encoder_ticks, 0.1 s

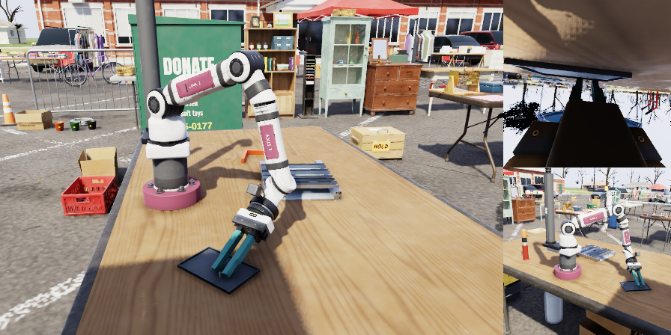R joints 47 63 102 -102 73 -38, 108 -423 19, -64 -60 -48, 69 -73 -2, 17. Camera 49 -1078 455, 17 93 -32, 98 -18 0
2579,2767,3205,888,2882,1611,17

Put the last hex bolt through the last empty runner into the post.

2606,2720,3228,934,2794,1595,17
